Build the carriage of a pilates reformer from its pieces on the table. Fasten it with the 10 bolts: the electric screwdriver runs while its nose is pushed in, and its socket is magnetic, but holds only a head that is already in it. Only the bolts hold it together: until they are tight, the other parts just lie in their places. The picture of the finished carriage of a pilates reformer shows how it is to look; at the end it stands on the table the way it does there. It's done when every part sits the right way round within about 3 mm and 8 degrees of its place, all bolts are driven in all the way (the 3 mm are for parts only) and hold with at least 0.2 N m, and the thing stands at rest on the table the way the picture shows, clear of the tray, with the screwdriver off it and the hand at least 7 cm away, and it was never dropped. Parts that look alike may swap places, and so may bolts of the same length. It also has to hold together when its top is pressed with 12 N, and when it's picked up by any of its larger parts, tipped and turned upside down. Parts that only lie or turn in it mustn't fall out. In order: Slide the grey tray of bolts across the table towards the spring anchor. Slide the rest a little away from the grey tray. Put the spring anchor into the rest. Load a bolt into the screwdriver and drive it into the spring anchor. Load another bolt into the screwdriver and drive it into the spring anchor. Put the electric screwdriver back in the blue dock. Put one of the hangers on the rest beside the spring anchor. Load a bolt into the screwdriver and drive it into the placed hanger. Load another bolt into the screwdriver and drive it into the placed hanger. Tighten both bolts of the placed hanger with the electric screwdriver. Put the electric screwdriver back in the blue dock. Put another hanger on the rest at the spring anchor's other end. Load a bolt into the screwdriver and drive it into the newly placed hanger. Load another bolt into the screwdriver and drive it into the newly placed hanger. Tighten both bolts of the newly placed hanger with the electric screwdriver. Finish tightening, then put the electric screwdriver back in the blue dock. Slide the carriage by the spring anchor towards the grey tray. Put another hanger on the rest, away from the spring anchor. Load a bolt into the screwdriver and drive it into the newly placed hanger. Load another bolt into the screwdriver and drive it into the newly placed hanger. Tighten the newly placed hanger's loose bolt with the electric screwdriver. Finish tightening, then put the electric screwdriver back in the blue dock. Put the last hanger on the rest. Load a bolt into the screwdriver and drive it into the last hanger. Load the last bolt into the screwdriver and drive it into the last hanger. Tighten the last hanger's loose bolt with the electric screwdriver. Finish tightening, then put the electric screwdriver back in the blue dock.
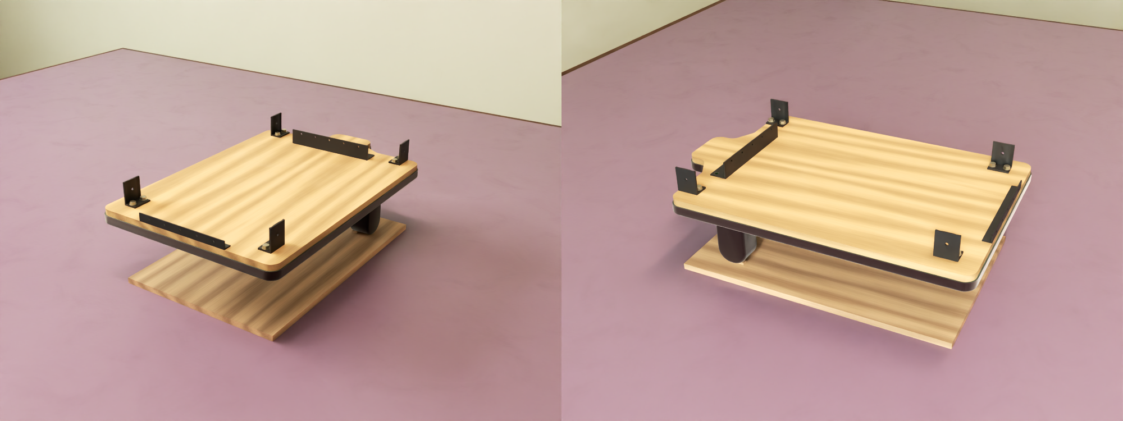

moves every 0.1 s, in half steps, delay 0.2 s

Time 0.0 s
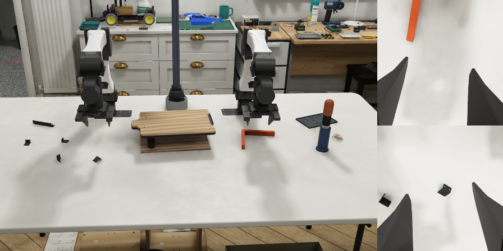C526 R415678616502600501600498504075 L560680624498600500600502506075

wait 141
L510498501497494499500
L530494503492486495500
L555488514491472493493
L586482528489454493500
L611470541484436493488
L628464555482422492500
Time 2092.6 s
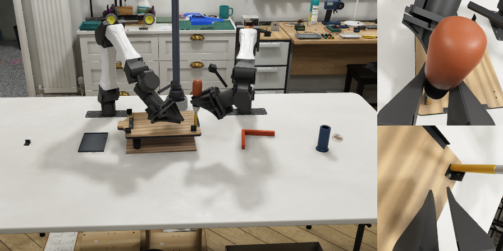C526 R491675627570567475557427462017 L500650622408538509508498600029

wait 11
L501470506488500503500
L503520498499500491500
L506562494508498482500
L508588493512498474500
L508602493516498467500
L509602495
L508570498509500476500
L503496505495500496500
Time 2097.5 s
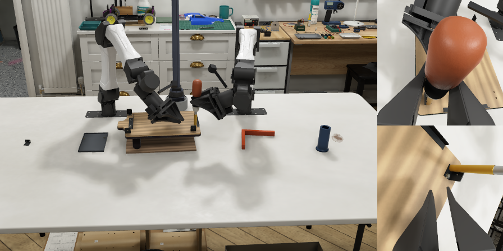C526 R491675627570567475557427462017 L500650622408538509509498600029

hold
hold
hold
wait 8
L501466506486500504500
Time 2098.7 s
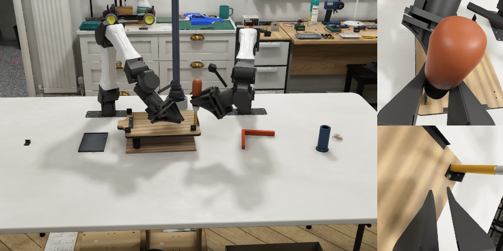C526 R491675627570567475557427462017 L500650622408538509509498600029

L502512499496500493500
L503558493506498483500
L507590491511498472500
L509610492515498466500
L512610493516498465500
L511588496511500472500
L505512501498500489500
L501448509485502506500
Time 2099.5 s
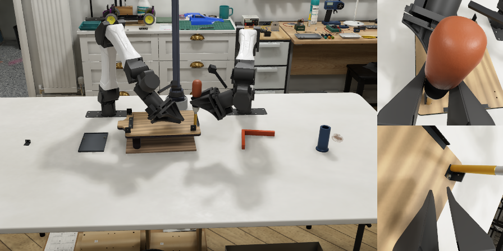C526 R491675627570567475557427462017 L500652621408539509508497600029

L501436509482502508500
L501438509482502508500
L501442509
hold
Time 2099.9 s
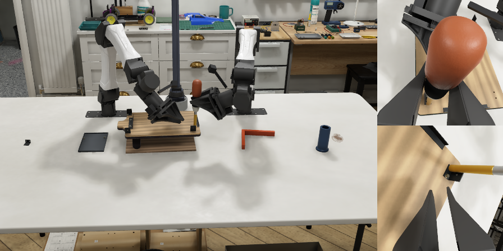C526 R491675627570567475557427462017 L500651622408538509509497600029

hold
hold
hold
hold
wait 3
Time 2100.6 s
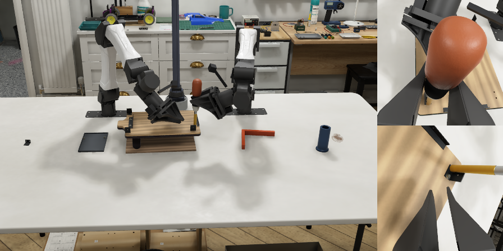C526 R491675627570567475557427462017 L500650622408538509509498600029

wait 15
R501490497491500501496 L500450507
R501500502498502501500 L494456510487500505500
R501514506505504504496 L491462512488500503500
R503528510509504507500 L489464513487500501500
R504542511512504509497 L489464513
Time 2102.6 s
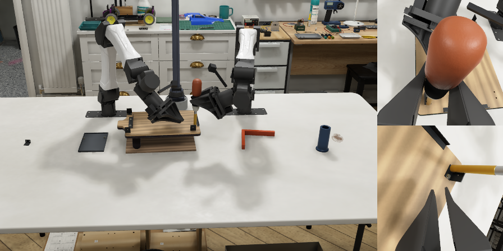C526 R491675627570567475557427462009 L500650622408538509509498600029

R505552513513504511500 L494460510485500502500
R504558514516504511505 L497456507484500505500
R506552510512502509500
R505542509510500506500
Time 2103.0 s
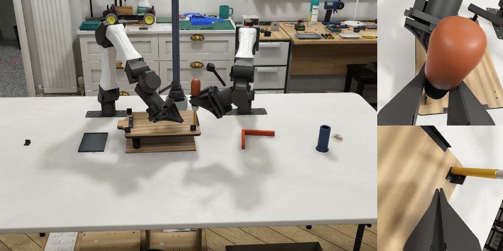C526 R492677628569569477558429460003 L499650622409540509509499600029

R504534507508498505500
R501532506508500505500 L499454505
R498538508510500508500 L500452507482500506500
R493548511512500512500 L501446509
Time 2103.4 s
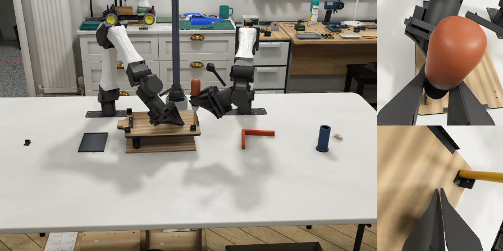C526 R492679628568570479559430459003 L499650622409540508509499600029

R489554513513502513500 L501434513478500506500
R486558515514502515500 L502420520475500508500
R484558516 L505404527468500509500
R488548514 L505390532466500513500
R493518509504500507500 L505394532468500512500
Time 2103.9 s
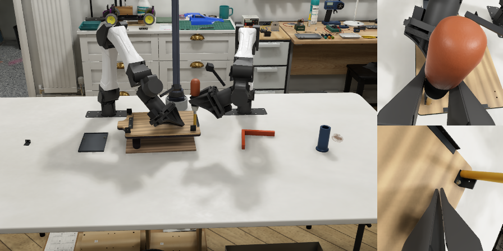C526 R492680628568571479559431458003 L499649623409542508509500600029

R501488502497500499500 L504416526474500511500
R502470503492500495500
R502460503491500493500 L502454511
R502460503
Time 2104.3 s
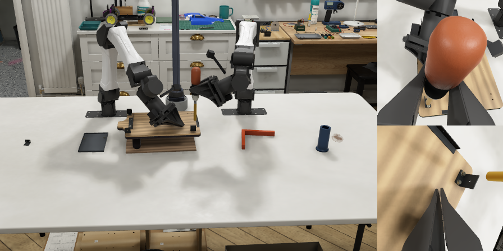C526 R492680628568571479559431458003 L499640626409541503509511599029

R502462503
R502470503492500495500
hold
hold
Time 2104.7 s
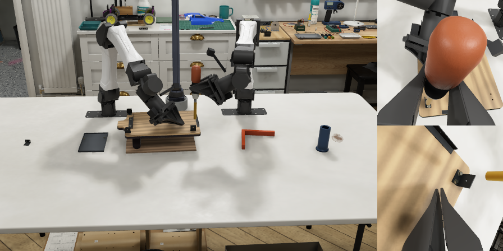C526 R492678628568569478558429459003 L499640626409541503509511599029

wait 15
R502476503493500497505
R497470499492498495500 L493466504495502512500
R492460495490498492506 L487474501504504514500
R489454493488498491500 L481478495508506514500
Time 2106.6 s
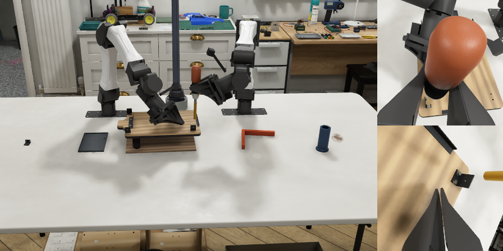C526 R492678628568569478558429460006 L499639626409541503509511599029

R488450491487498489505 L476482491511508514500
R487454489 L474484488511508514500
R487462489 L475482489511508514500
R489470493491498493500
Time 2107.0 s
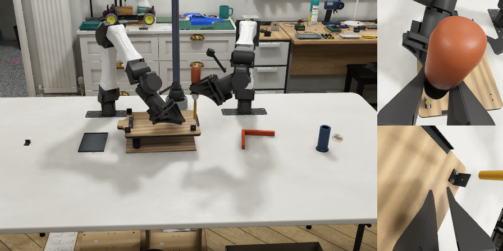C526 R491675627569568476557428461017 L498641626409541505510509599029

R493472497 L486468499506504515500
hold
hold
hold
